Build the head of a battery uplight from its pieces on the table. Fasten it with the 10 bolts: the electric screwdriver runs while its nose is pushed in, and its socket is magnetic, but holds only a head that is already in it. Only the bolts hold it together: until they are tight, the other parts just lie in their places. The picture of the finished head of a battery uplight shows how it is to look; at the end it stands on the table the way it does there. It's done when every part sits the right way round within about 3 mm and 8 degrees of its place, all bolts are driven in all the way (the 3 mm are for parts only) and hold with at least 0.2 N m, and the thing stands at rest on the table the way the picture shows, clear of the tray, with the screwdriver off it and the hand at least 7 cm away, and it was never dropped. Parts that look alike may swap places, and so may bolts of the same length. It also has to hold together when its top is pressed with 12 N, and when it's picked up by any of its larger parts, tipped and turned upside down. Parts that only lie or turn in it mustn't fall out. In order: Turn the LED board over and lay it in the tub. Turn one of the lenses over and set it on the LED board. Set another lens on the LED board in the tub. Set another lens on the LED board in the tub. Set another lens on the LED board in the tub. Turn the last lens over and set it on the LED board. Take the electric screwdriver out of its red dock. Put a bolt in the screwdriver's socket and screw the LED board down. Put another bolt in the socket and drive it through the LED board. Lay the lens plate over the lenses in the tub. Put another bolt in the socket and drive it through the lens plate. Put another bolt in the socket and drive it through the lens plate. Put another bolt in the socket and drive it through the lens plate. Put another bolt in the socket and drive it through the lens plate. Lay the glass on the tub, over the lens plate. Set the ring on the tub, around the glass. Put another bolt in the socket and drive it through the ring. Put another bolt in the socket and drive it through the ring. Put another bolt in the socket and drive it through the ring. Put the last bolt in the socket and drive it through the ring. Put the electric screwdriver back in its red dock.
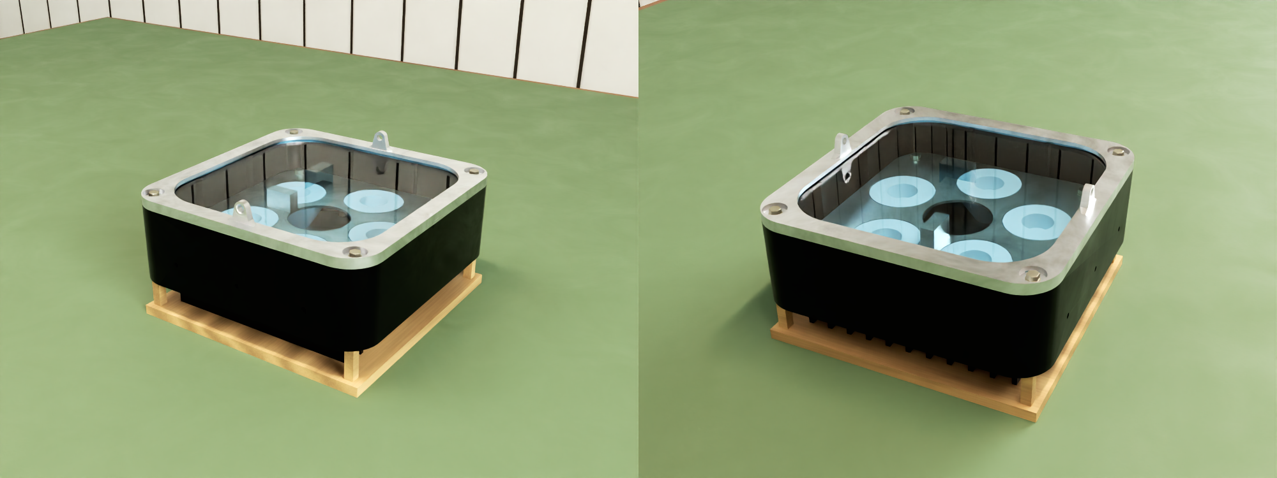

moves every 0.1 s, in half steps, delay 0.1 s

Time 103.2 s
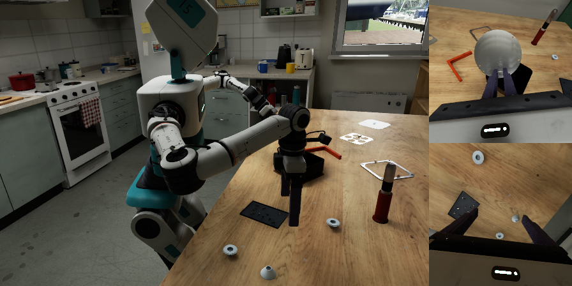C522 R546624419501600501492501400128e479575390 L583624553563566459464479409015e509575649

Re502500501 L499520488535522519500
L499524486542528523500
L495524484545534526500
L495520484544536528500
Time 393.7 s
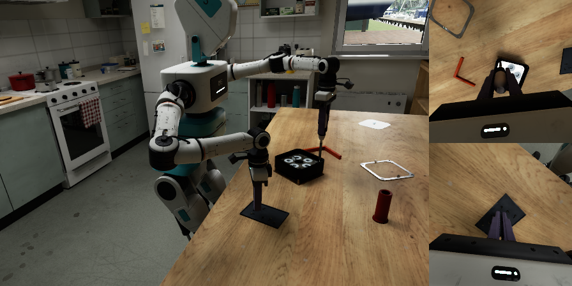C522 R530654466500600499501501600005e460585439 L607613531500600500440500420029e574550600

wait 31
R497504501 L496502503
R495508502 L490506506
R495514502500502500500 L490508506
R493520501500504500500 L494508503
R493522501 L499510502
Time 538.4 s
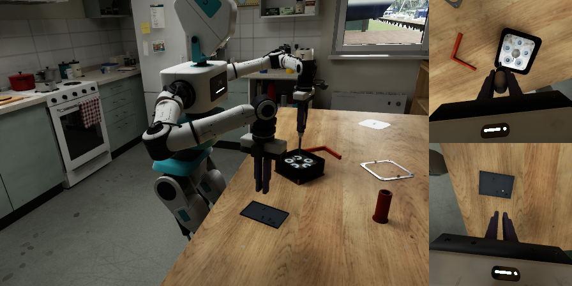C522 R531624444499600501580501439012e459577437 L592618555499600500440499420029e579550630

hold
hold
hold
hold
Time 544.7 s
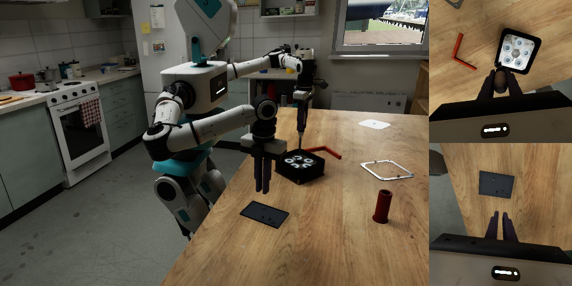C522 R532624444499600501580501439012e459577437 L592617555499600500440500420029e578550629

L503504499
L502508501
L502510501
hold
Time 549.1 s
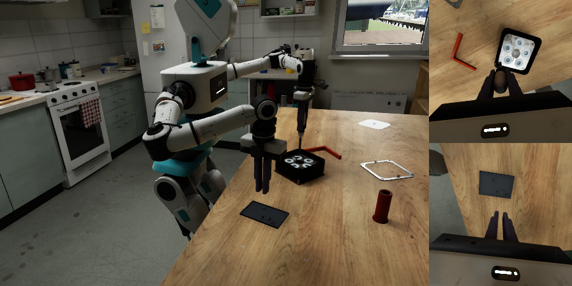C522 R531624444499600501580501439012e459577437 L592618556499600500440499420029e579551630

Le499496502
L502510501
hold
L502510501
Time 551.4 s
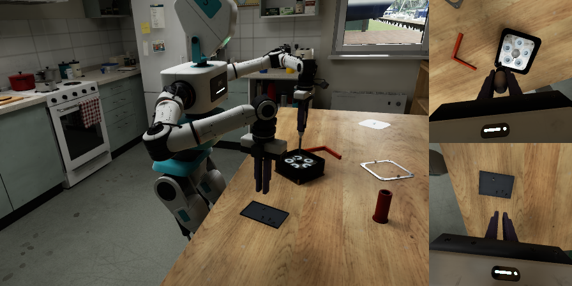C522 R532624444499600501580502439012e459577437 L593617555498600500440499420029e578549629

L502478496
L500476496
L499488497
L500492500
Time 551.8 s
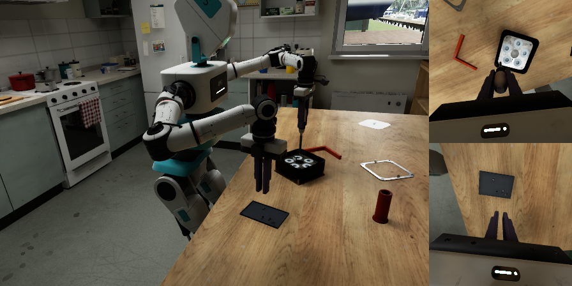C522 R532624444499600501580501439012e459577437 L593614555499600500440500420029e578548629

L500496500
L500498500
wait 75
R500500500500500500509
R504500509500506500500 L500494500
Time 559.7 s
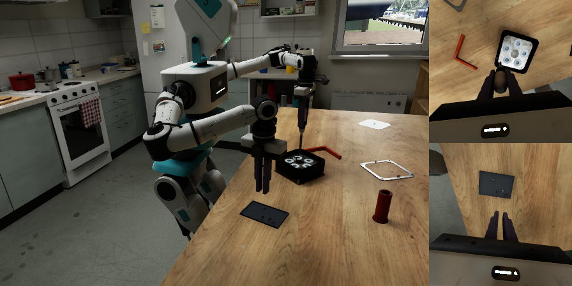C522 R532624444499600501580501439012e459577437 L593613555499600500440500420029e578548629

R510502519500516500518 L500488500
R519502535500532500500 L501478503
R531502553500546500509 L501470507
R542504570500558500500e558506506 L503468524
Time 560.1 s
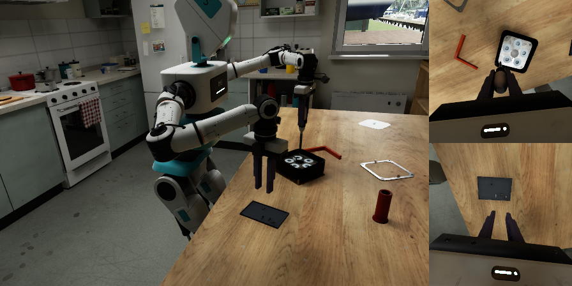C522 R535624450499600501567502426039e465579438 L593610555499600500440500420029e578546629

R548506585500568500509e566494508 L506470544e493484539
R550506593500574500500e573490512 L508478566
R552506594500576500509e576490518 L508488582
R552506594500576500500e580490525 L513496593
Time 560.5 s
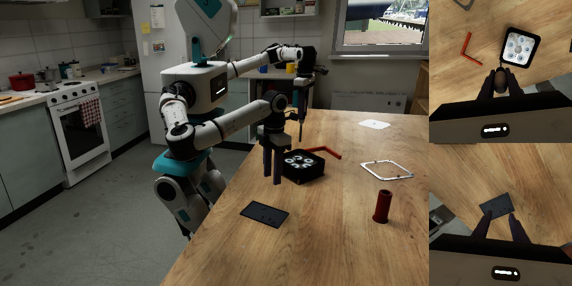C522 R545625468499600501522501402057e481578440 L594605566499600500440500420029e576544642

R553504592500576500509e580488529 L518496598
R554506590500576500500 L517496600
R555506588501574498509e578492540 L515494599
R554508590501574498500e574486544 L515492599
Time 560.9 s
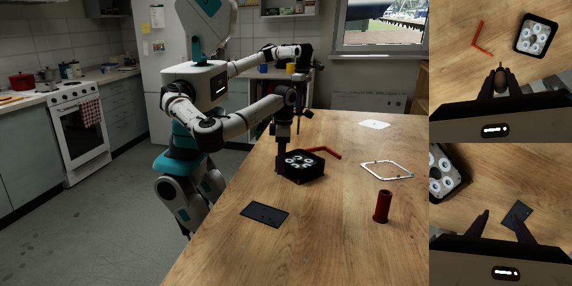C522 R556627489499600501465501406075e499576449 L598604588499600500440499420029e570547660

R553506592501576498509 L516490597
R553506592501576498500 L515490599
R553508588500574500509 L512492600
R553504588500574500500 L512492588
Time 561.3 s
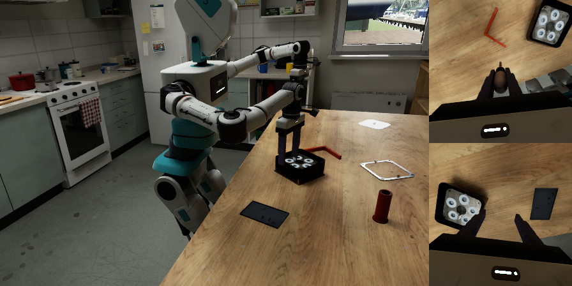C522 R568628509500600501420501440093e516575462 L601603610499600500440499420029e561551675

R551502591501576498506 L509492575
R552504589501574498500 L506494556
R551510587499572497500 L504496539
R545516577499562497500 L502498522
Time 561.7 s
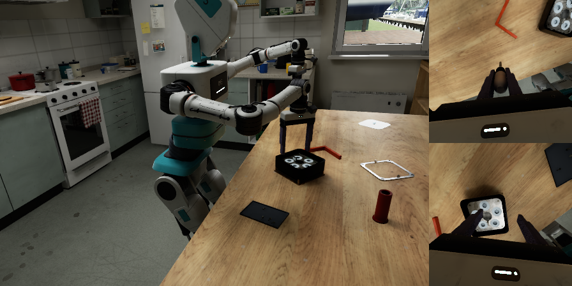C522 R579629529500600501400500492100e528576481 L603601625499600500440499420029e556554681

R538520561501550498500
R528526540501534498500
R517532523501520498500
R508528511
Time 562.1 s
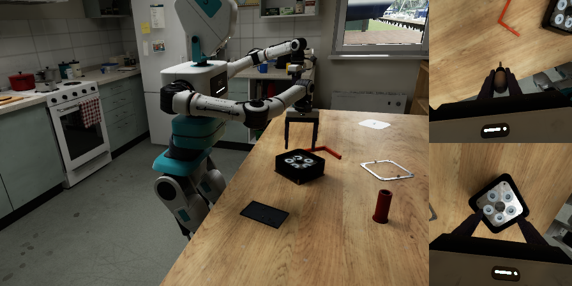C522 R587634542501600500403501526100e532577492 L603601627499600500440500420029e556554682

R504520502501502498500
R503510499
R500504500500500500500
hold
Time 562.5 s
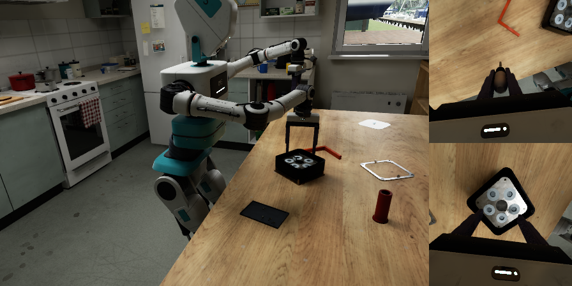C522 R588638542501600500404501528100e532579492 L603601627499600500440500420029e556554682

hold
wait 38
L501498498
R500492500 L499498488
R501486498500500500494 L500500475500504500500
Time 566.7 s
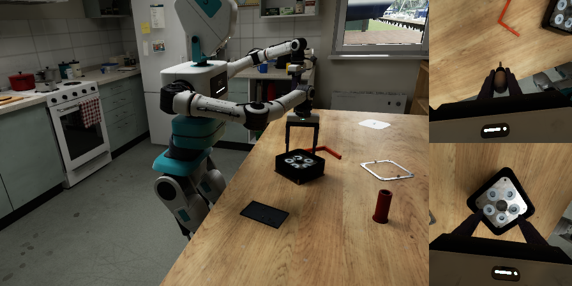C522 R587638542501600500404501528100e532579492 L603601626499600500440500420029e556554681

R497482494 L500502457500508500500e519486478
R491482486500500500485 L500504441500508500500
R484486471 L503502422500510500500
R473492454500500500491 L505502407500514500500
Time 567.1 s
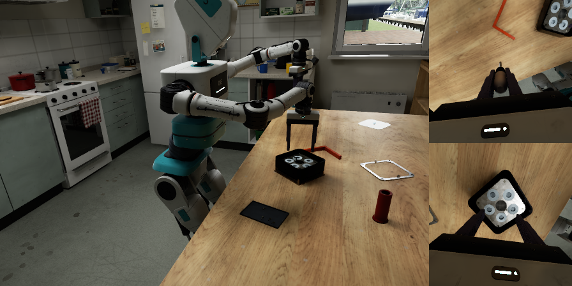C522 R586634540501600500404501528085e531577488 L603602615499600500436500423029e562551674

R460494435 L505504398498516499500
R450492423500500500491 L504508400498516499500e538482430
R448490415 L503508402500514500500
R448490411499500502491 L503502402498514499500
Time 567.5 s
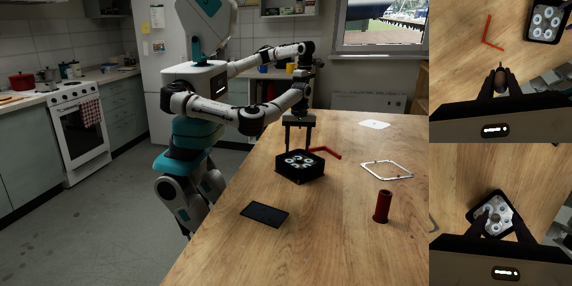C522 R577633526502600500404502528066e522578471 L604604594499600501427500431029e572548657

R446492410 L504502400498514499500
R446492410501500503491 L506500401498514499500
R449490409 L507500399498514499500e518490407
R448488406499500502491 L505500398498516499500
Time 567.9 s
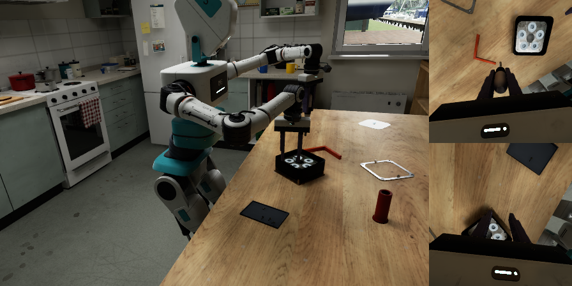C522 R566630505502600500404502528049e508578455 L605604571498600500420499439029e577546638

R447488405 L505500398499516497500
R447490405499500502491 L505498398499514497500
R447492408 L504498400498514499500
R447492408499500502491 L502500403498514499500e483500400
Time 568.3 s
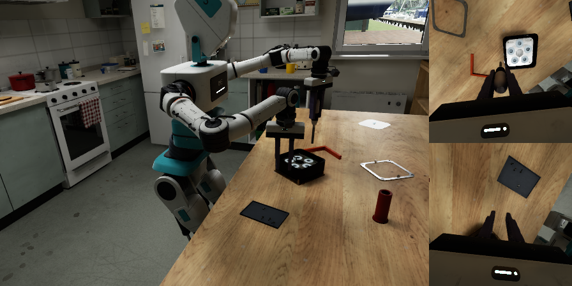C522 R554628485502600500404502528031e490577444 L606605549499600500414499449029e577547615

R446492410 L503510418499514497500
R445492412500500500491 L504522434499512497500
R447490412 L503530456498510499500
R448490415 L502530476498508499500
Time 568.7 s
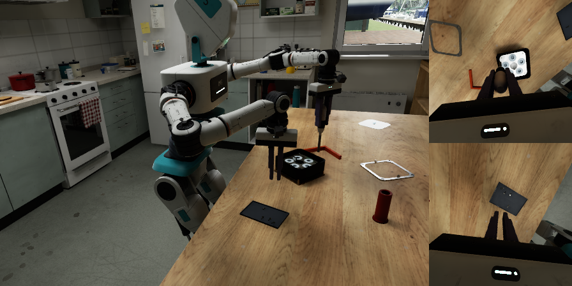C522 R542626465502600500404502528013e471574438 L606608532499600500409499458029e573549598

R453490423 L500522491
R458492430 L499514497
R469494447
R481496467 L499502502
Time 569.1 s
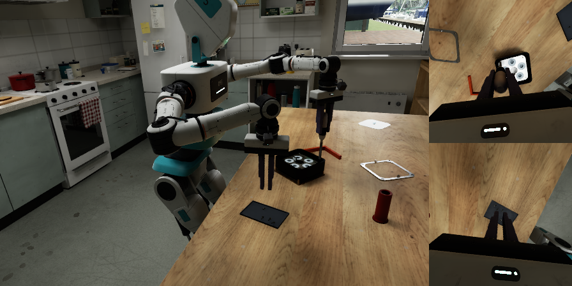C522 R532624448502600500404502528013e459572436 L606613530499600500408499460029e574552598

R491498484
hold
L500498500
hold
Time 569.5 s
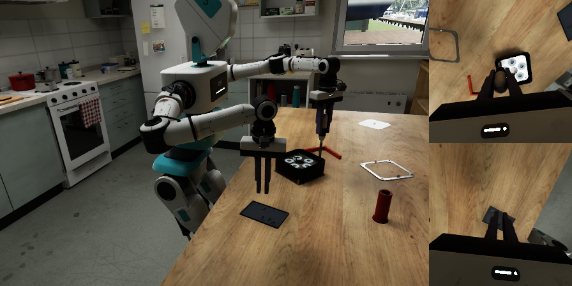C522 R531624445502600500404501528013e458572436 L606613530499600500408499460029e574552598

hold
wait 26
L500504504
L497512510
L497516510
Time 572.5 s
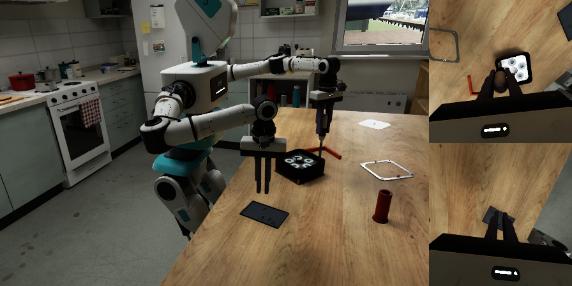C522 R531624445502600500404501528013e458572436 L606614530499600500408499460029e574552600

L499514506
L500512504
L499510502
L499510502
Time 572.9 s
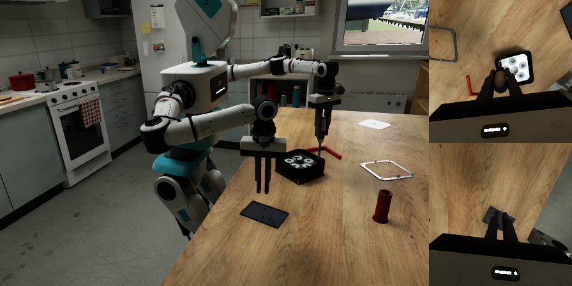C522 R531624445502600500404501528013e458572436 L606618532499600500408499460029e575554601

L500508500
L500510500
R500500500 L500510500
hold
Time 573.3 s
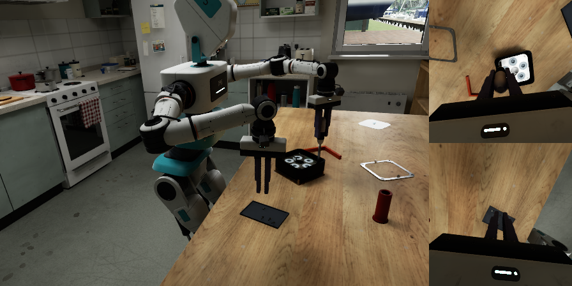C522 R531624445502600500404502528013e458571436 L606618532499600500408499460029e575554601

L500508500
L500510500
hold
hold
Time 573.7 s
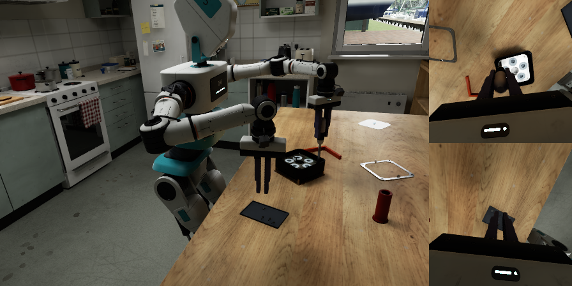C522 R530624445502600500404502528013e458571436 L606619532499600499408499460029e575554601

hold
L499508502
hold
L502508501
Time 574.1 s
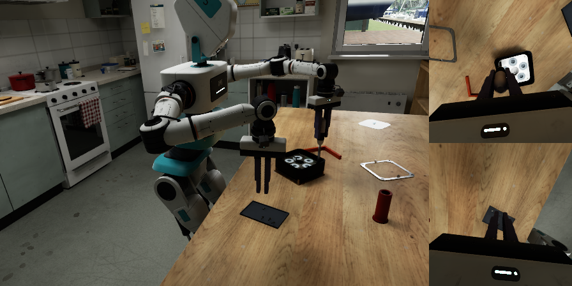C522 R530624445502600500404502528013e458571436 L606619532500600499408499460029e575554601

L502510501e497498496
Re500494500
hold
hold
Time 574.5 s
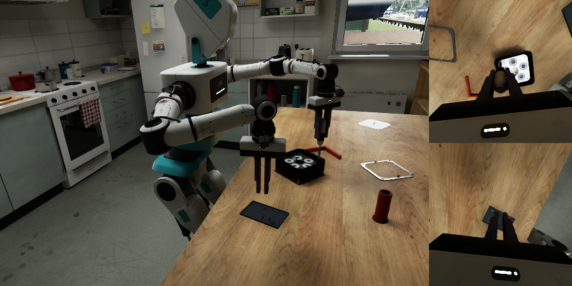C522 R531624445502600500404502528013e458571436 L606619532499600499408499460029e575553601

hold
hold
hold
hold
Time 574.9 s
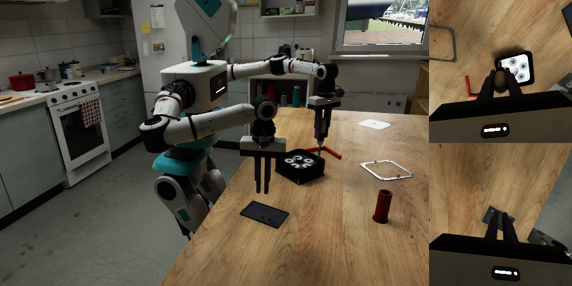C522 R530624445501600500404501528013e457571436 L606619532499600499408499460029e575553601

hold
L500508500502498501500
L500508500502484501500
L499508502500474500500
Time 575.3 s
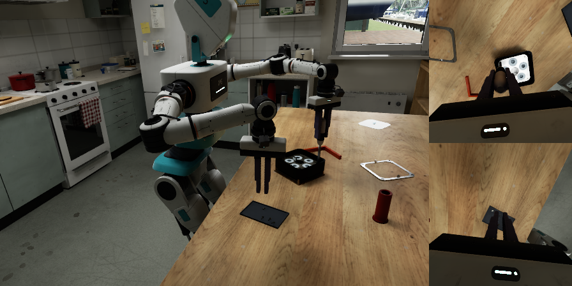C522 R530624445502600500404502528013e457571436 L606619531499600500409499458029e575553601

L501508503500480500500
L501508503
hold
hold
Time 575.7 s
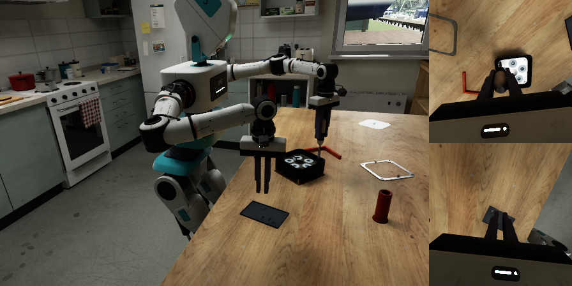C522 R530624445502600500404502528013e457571436 L606619532499600499415499448029e575553601

hold
L499508502502496501500
L500508500502482501500
L500508500502474501500
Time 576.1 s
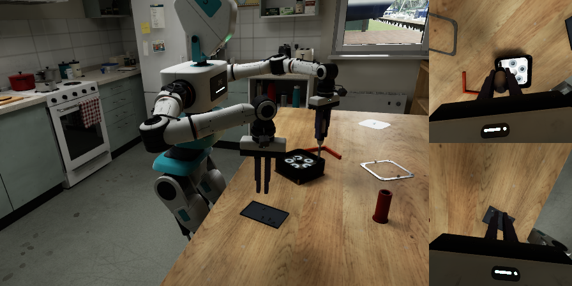C522 R530624445502600500404502528013e457571436 L606619532499600499416499445029e575553601

L499510502500482500500
hold
hold
L502508501
